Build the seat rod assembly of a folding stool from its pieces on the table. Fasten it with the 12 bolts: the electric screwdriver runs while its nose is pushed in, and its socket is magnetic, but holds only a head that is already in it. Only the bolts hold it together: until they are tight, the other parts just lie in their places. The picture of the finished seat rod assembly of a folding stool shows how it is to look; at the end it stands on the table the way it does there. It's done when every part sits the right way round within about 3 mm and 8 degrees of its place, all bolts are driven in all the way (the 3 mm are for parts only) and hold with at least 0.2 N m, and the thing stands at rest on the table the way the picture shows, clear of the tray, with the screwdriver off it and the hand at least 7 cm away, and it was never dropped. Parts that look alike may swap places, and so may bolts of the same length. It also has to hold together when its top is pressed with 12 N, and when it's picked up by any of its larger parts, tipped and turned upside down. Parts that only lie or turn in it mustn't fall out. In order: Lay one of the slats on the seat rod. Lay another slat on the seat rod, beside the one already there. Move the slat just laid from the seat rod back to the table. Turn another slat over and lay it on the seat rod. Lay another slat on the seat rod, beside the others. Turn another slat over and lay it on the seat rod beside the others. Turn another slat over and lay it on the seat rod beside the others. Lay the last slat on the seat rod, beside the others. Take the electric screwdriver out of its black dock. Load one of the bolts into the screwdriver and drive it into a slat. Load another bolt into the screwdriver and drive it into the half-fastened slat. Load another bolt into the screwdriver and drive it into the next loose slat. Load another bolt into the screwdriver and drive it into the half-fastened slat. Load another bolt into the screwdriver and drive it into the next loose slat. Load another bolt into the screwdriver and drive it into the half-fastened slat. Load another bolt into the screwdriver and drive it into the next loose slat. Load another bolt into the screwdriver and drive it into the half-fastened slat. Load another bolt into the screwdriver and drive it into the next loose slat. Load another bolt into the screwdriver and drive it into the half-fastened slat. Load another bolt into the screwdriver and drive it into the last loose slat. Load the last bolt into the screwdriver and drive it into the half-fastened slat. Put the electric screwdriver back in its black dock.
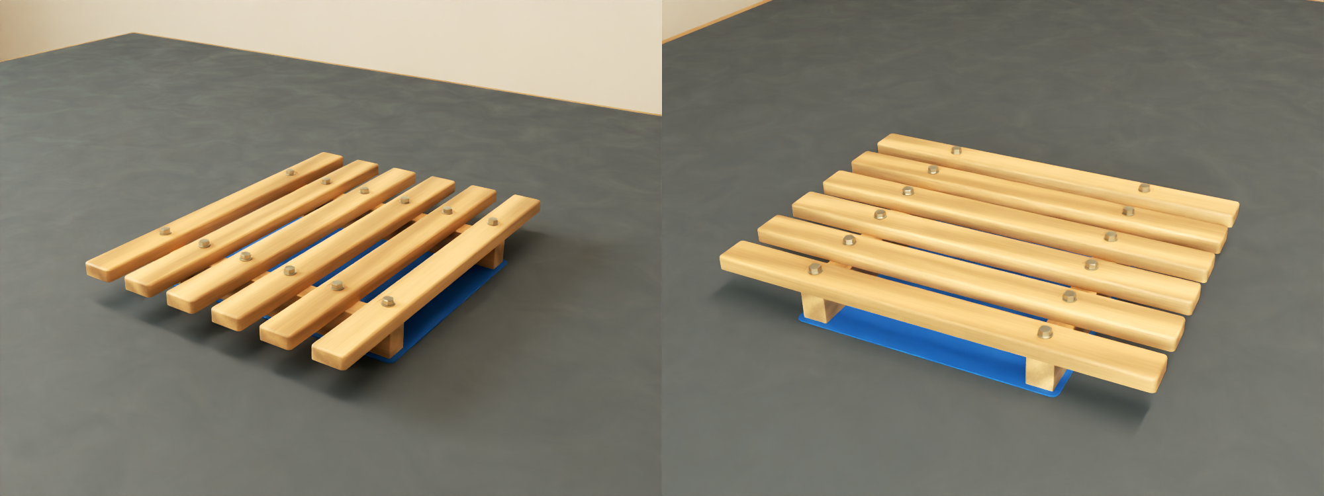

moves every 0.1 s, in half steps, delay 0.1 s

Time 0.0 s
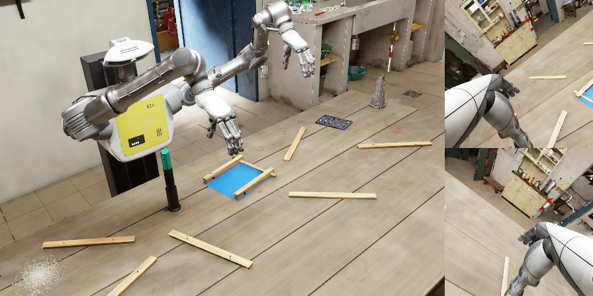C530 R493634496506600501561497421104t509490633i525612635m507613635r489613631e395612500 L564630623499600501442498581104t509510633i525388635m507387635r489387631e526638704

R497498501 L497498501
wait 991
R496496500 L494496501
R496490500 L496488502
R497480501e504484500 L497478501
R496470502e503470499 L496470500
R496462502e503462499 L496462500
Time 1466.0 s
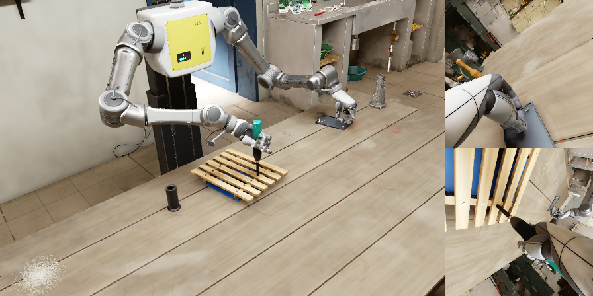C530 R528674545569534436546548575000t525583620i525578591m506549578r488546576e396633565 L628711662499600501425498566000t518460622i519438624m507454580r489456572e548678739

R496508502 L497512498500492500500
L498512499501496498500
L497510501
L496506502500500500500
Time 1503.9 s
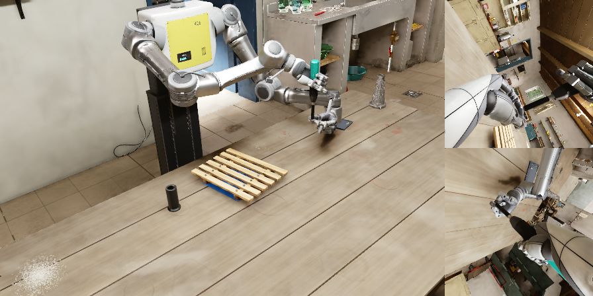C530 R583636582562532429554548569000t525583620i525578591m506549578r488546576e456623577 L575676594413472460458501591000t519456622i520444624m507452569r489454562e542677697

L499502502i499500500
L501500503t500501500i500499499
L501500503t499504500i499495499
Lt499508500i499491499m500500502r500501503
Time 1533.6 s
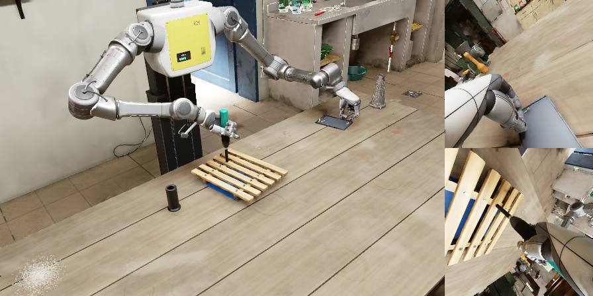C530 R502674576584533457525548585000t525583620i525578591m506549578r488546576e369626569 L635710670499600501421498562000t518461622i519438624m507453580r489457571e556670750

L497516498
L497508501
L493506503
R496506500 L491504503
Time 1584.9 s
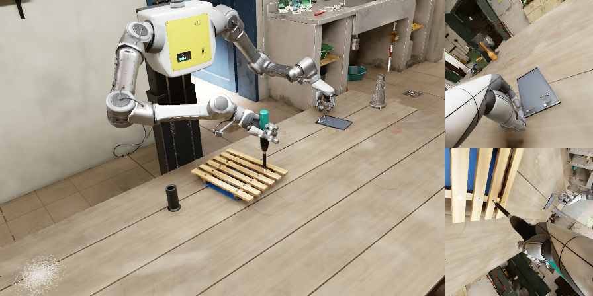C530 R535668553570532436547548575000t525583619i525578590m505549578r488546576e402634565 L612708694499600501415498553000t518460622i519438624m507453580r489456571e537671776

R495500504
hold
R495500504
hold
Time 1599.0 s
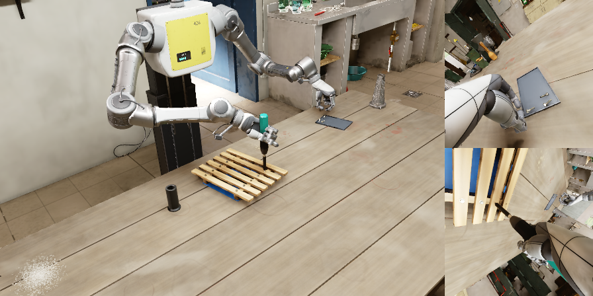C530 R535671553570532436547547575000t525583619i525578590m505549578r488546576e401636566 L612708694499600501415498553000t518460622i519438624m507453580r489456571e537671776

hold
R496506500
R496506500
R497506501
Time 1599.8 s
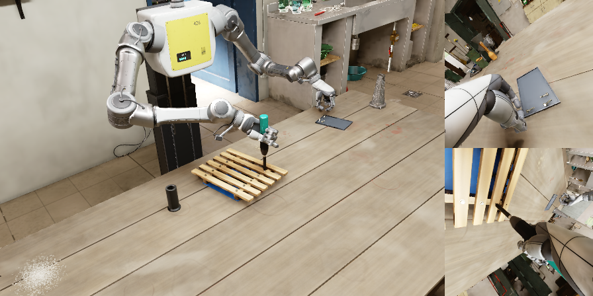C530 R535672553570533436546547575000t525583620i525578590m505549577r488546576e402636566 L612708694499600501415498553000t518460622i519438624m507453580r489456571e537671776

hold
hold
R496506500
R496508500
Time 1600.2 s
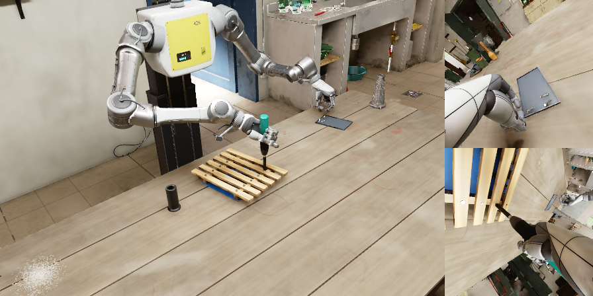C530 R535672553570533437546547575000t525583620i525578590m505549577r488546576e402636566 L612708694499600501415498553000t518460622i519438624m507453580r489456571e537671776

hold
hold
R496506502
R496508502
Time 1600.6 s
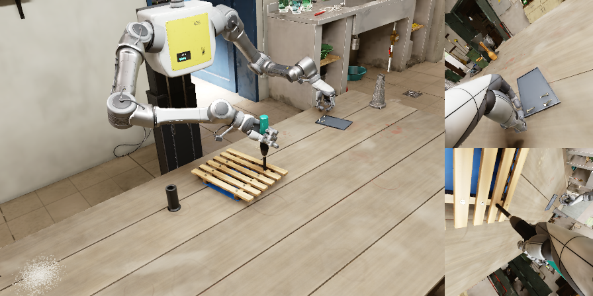C530 R535673552570533437546547575000t525583620i525578590m505549577r488546576e402636566 L612708694499600501415498553000t518460622i519438624m507453580r489456571e537671776

hold
R497508501
hold
hold
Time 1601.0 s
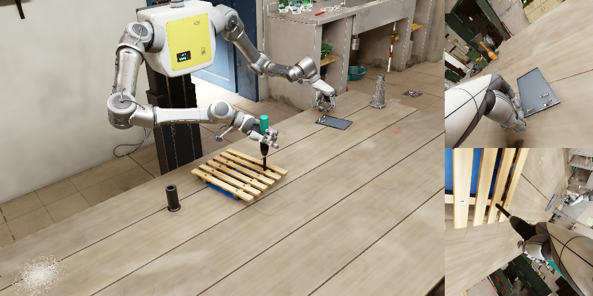C530 R535673553570533437546547575000t525583620i525578590m505549577r488546576e402636566 L612708694499600501415498553000t518460622i519438624m507453580r489456571e537671776

R496508502
hold
hold
R496508500
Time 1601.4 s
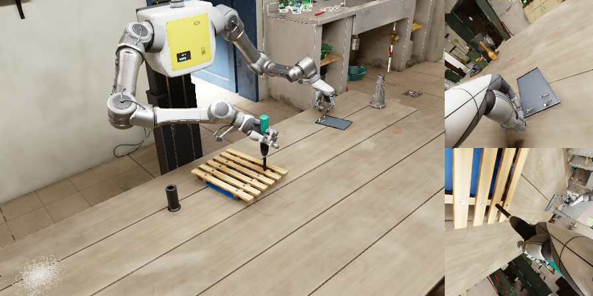C530 R535673553570533437546547575000t525583620i525578590m505549577r488546576e402637567 L612708694499600501415498553000t518460622i519438624m507453580r489456571e537671776

hold
R497510501
R497510501
L498502496
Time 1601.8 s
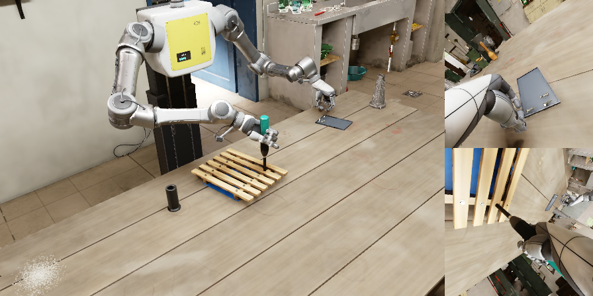C530 R535673553570533437546547575000t525583620i525578590m505549577r488546576e402637567 L612708694499600501415498553000t518460622i519438624m507453580r489456571e537671776

L497508491500504500500
L495514485500508500500
R496510500 L494520484500510500500
L494518487
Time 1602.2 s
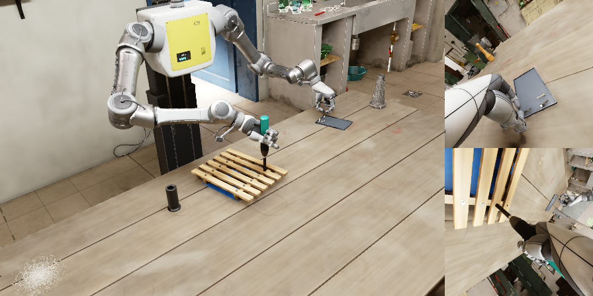C530 R535674553570533437546547575000t525583620i525578590m505549577r488546576e402637567 L612710691499600501418498557000t518460622i519438624m507453580r489456571e538672775

L497514493
L498510499500502500500
L499508502
L500506500
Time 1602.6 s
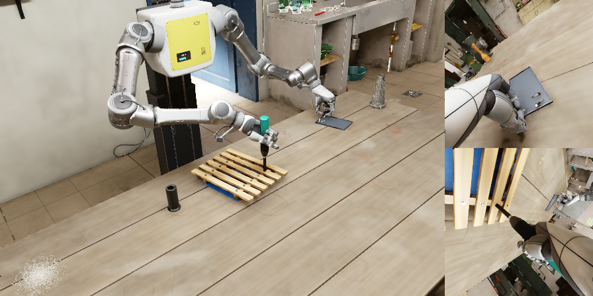C530 R535674553570533437546547575000t525583620i525578590m505549577r488546576e402637567 L611714690498600501419498559000t518460622i519438624m507453580r489456571e537672774

L501504498
L502500497
L501500498
L501500498
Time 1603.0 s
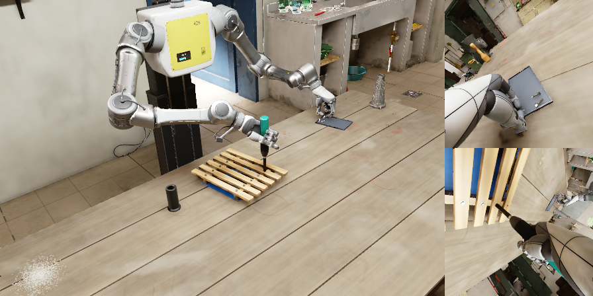C530 R535674553570533437546547575000t525583620i525578590m505549577r488546576e402637567 L612715689498600501419498559000t518460622i519438624m507453580r489456571e538673773

L502500497
hold
L500502500
Lt500499501i500502500
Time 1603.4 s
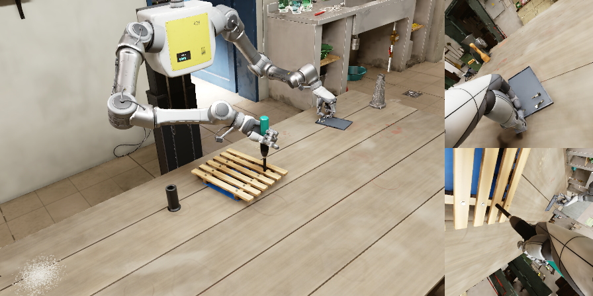C530 R535674553570533437546547575000t525583620i525578590m505549577r487546576e402637567 L612715689498600501419498559000t518460622i519438624m507453580r489456571e538673772

Lt500499500i501503499
Lt500496499i501506497m500500498r500500498
Lt501492497i502509495m500500496r500500497
R497506501 Lt500495499i500505498r500500497
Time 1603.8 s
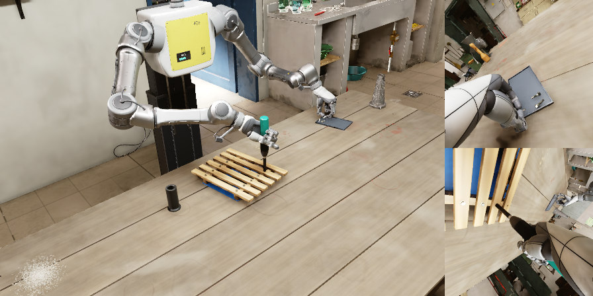C530 R535674553570533437546547575000t525583620i525578590m505549577r487546576e402637567 L612715689498600501419498559000t518458621i520442622m507453579r489456570e538673772

R494500501 Lt500494498i501505498m500500497r500500497
R493496503498498499500 Lt500493498i501506498m500500497r500500497
R495494504498496499500 Lt500492498i501507497m500500497r500500497
R498494503498494499500 Lt500493498i501507497m500500497r500500497
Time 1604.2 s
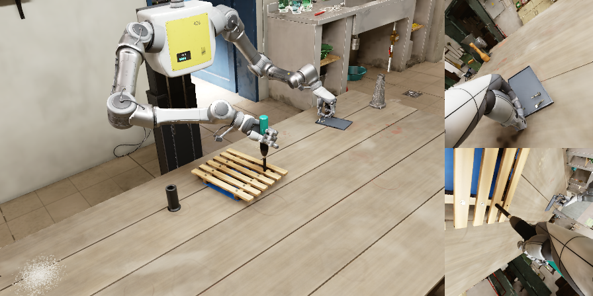C530 R535673553571532437545547576000t525583620i525578590m505549577r488546576e402636566 L613715689498600501419498559000t519457621i520443622m507453575r489456566e538673772

R501494503 Lt500492497m500500497r500499497
R499492502 Lt500492497m500500497r500499497
R498490503 L499496502t500492497m500500497r500499497
R497490505 L499492502t500492497m500500497r500499498
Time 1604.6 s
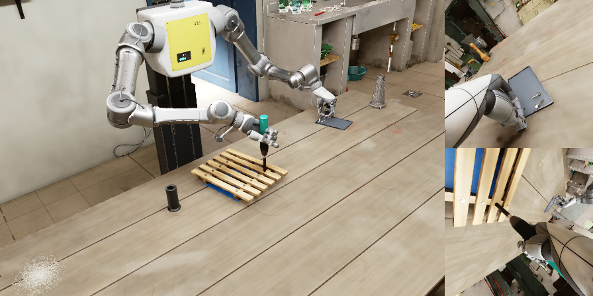C530 R535673553572531438544548576000t525583620i525578590m505549578r488546576e402635566 L613715689498600501419498559000t519456622i520443623m507453571r489455563e538673773

R493492503 L497484501t500492497i501507496m500499498r500499498
R494494498 L497476501t500492496m500499498r500498499
R497492498 L497468501t500492496m500499499
R499492502 L497466501t500492496m500499499
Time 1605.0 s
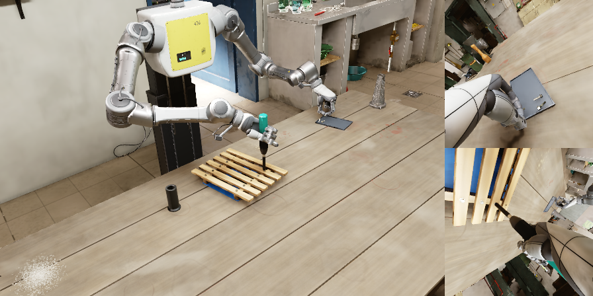C530 R535671553572531438544548576000t525583620i525578590m505549578r488546576e401634566 L613712689499600501419498559000t519456622i520443623m507452568r489454560e539672773

R499494502 L499478502t500492496
Lt500492496
Lt500492496
Lt500492497
L497498501t500492497
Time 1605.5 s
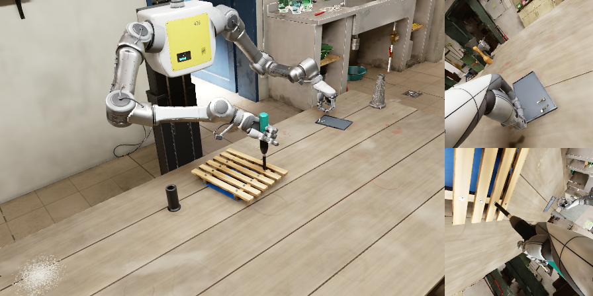C530 R535671553572531438544548576000t525583620i525578590m505549578r488546576e401634565 L613708689498600501419498559000t519456622i520443622m507451567r489453560e540671774

Lt500492497
Lt500492496
Lt500492496
Lt500492496
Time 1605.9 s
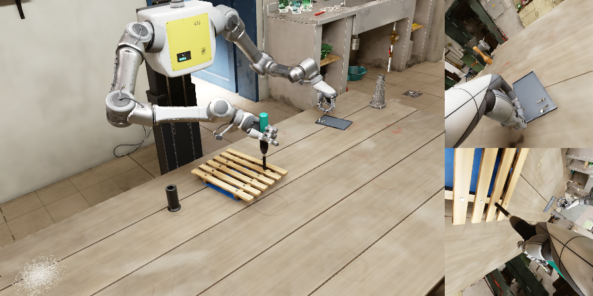C530 R535671553572531438544548576000t525583620i525578590m505549578r488546576e401634565 L613708689498600501419498559000t519456622i520443623m507451567r489453560e540671774

Lt500492496
Lt500492496
Lt500492497
Lt500492497
Lt500492497
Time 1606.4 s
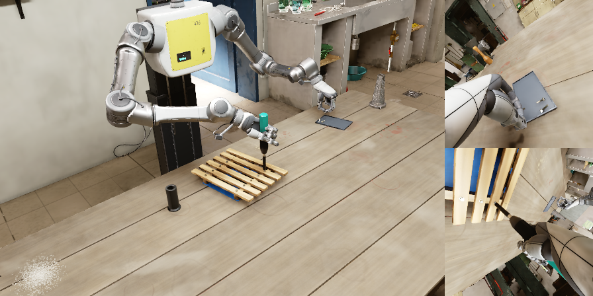C530 R535671553572531438544548576000t525583620i525578590m505549578r488546576e401634565 L613708689498600501419498559000t519456622i520443622m507451567r489453560e540671774

Lt500492496
Lt500492496
Lt500492496
Lt500492497
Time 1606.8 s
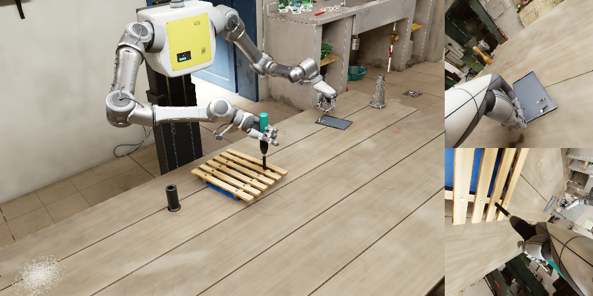C530 R535671553572531438544548576000t525583620i525578590m505549578r488546576e401634565 L613708689498600501419498559000t519456622i520443622m507451567r489453560e540671774

Lt500492497
Lt500492496
Lt500492496
Lt500492496
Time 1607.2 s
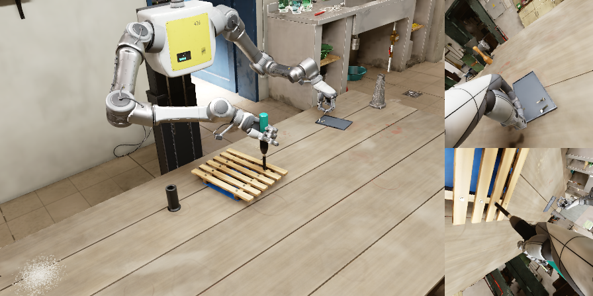C530 R535671553572531438544548576000t525583620i525578590m505549578r488546576e401634565 L613708689498600501419498559000t519456622i520443622m507451567r489453560e540671774

Lt500492497
Lt500492497
Lt500492496
Lt500492496
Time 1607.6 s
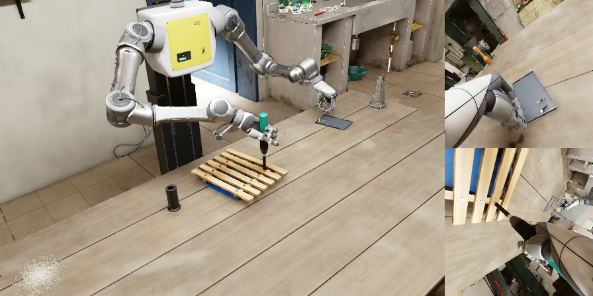C530 R535671553572531438544548576000t525583620i525578590m505549578r488546576e401634565 L613708689498600501419498559000t519456622i520443623m507451567r489453560e540671774

Lt500492496
Lt500492497
Lt500492497
Lt500492496
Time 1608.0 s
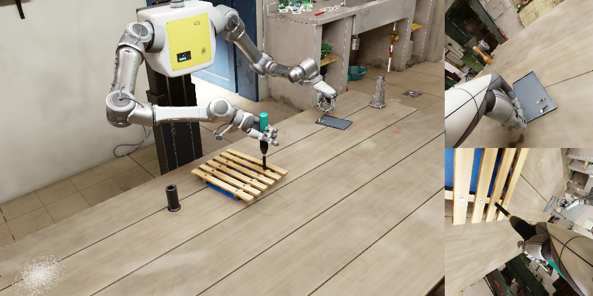C530 R535671553572531438544548576000t525583620i525578590m505549578r488546576e401634565 L613708689498600501419498559000t519456622i520443622m507451567r489453560e540671774

Lt500492496
Lt500492496
Lt500492497
Lt500492497
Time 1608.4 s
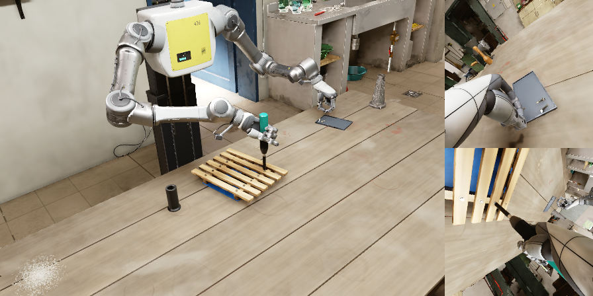C530 R535671553572531438544548576000t525583620i525578590m505549578r488546576e401634565 L613708689498600501419498559000t519456622i520443622m507451567r489453560e540671774

Lt500492496
Lt500492496
Lt500492496
Lt500492497
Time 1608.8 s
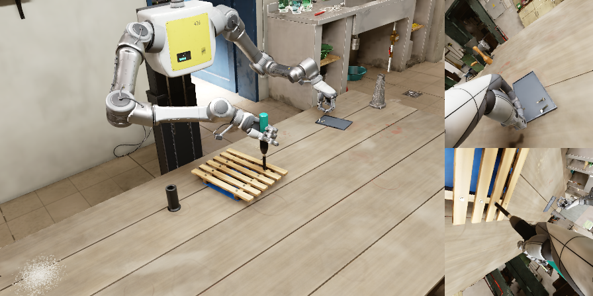C530 R535671553572531438544548576000t525583620i525578590m505549578r488546576e401634565 L613708689498600501419498559000t519456622i520443622m507451567r489453560e540671774

Lt500492497
Lt500492496
Lt500492496
Lt500492496
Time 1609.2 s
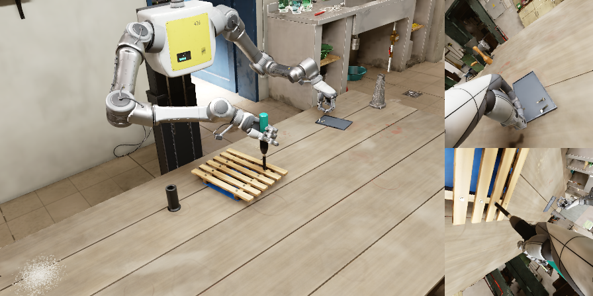C530 R535671553572531438544548576000t525583620i525578590m505549578r488546576e401634565 L613708689498600501419498559000t519456622i520443622m507451567r489453560e540671774

Lt500492496
Lt500492496
Lt500492497
Lt500492497
Lt500492497
Lt500492496
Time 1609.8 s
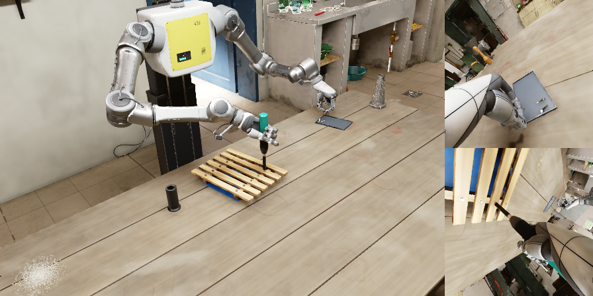C530 R535671553572531438544548576000t525583620i525578590m505549578r488546576e401634565 L613708689498600501419498559000t519456622i520443622m507451567r489453560e540671774

Lt500492496
Lt500492496
Lt500492497
Lt500492497
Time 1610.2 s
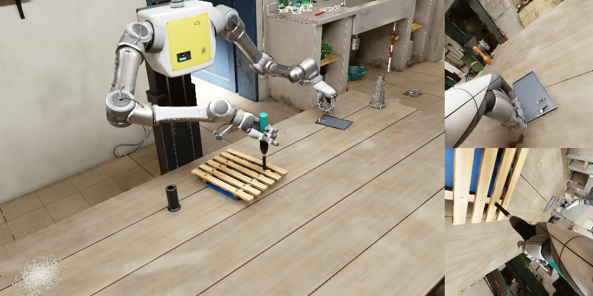C530 R535671553572531438544548576000t525583620i525578590m505549578r488546576e401634565 L613708689498600501419498559000t519456622i520443622m507451567r489453560e540671774

Lt500492496
Lt500492496
Lt500492496
Lt500492497
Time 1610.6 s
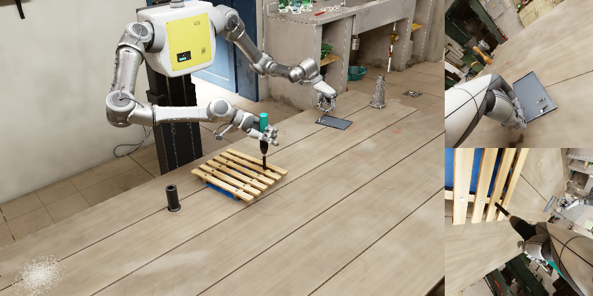C530 R535671553572531438544548576000t525583620i525578590m505549578r488546576e401634565 L613708689498600501419498559000t519456622i520443622m507451567r489453560e540671774

Lt500492497
Lt500492496
Lt500492496
Lt499492496
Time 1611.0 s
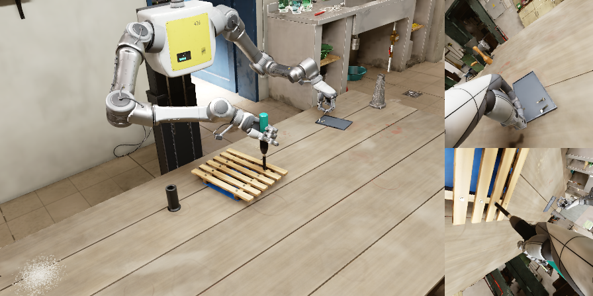C530 R535671553572531438544548576000t525583620i525578590m505549578r488546576e401634565 L613708689498600501419498559000t519456622i520443622m507451567r489453560e540671774

Lt499492497
Lt499492497
Lt499492496
Lt499492496
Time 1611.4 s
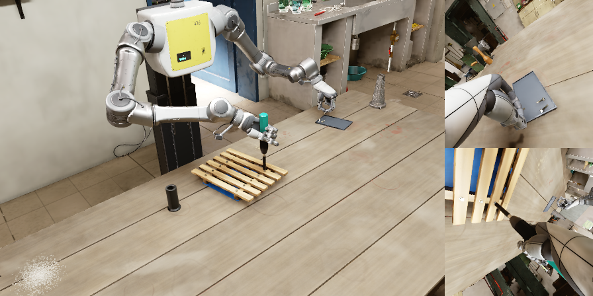C530 R535671553572531438544548576000t525583620i525578590m505549578r488546576e401634565 L613708689498600501419498559000t519456622i520443622m507451567r489453560e540671774

Lt499492496
Lt499492496
Lt499492496
Lt499492497
Lt499492497
Lt499492497
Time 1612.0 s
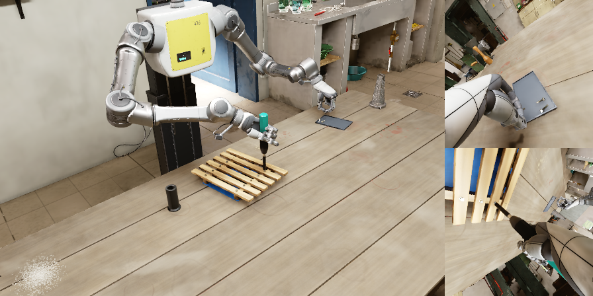C530 R535671553572531438544548576000t525583620i525578590m505549578r488546576e401634565 L613708689498600501419498559000t519456622i520443622m507451567r489453560e540671774

Lt499492496
Lt499492496
Lt499492496
Lt499492497
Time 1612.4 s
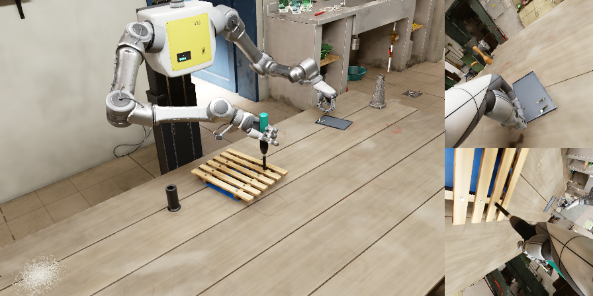C530 R535671553572531438544548576000t525583620i525578590m505549578r488546576e401634565 L613708689498600501419498559000t519456622i520443622m507451567r489453560e540671774

Lt499492497
Lt499492496
Lt499492496
Lt499492496
